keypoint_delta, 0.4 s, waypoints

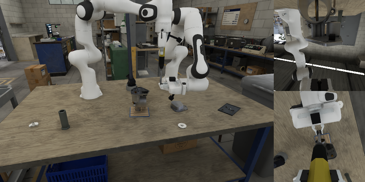R 148 154 931, 1 100 0, -21 0 -98, 30. L 159 366 930, -100 1 4, -4 0 -100, 4. Camera 1325, 0 40 92, 100 1 0

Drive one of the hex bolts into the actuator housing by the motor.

R500505499492499472505500531 L499499500500501495500501504
